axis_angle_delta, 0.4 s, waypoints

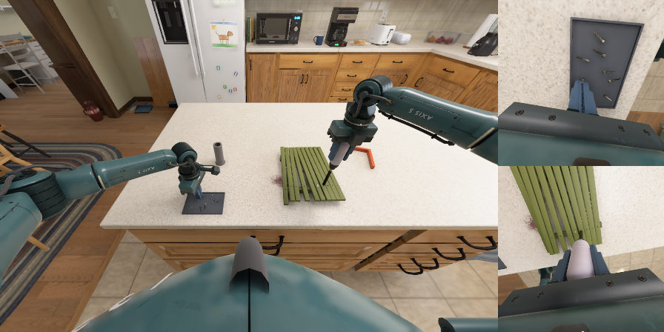R 519 -292 192, 1 1 -100, 1 -100 -1, 33. L 489 196 15, 0 0 -100, -99 16 0, 2. Base. Head 0 45. Camera 111 0 553, 71 0 -71, 0 -100 0

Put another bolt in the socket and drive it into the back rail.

right position: 0.0 0.0 0.1; rotation: -0.96 0.15 -0.21 0.4; gripper: 0.0
left position: 0.1 0.0 0.0; rotation: -0.86 -0.26 0.44 0.5; gripper: 0.0
base: 0.0 0.0 0.0
head: -0.1 0.0
